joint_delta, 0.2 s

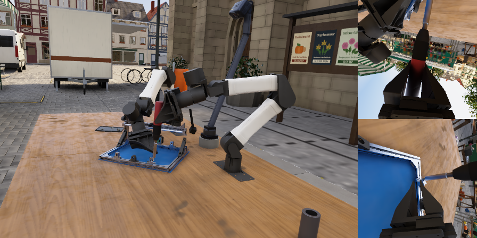R joints 45 34 98 4 56 78, 334 154 56, 1 80 -61, 34 57 75, 13. L joints 19 -44 142 13 90 2, 345 204 191, 89 -29 -36, 30 95 -3, 31. Camera 655 1112 408, -39 -90 -21, -92 39 5

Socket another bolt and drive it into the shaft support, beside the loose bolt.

L500489508500500515490
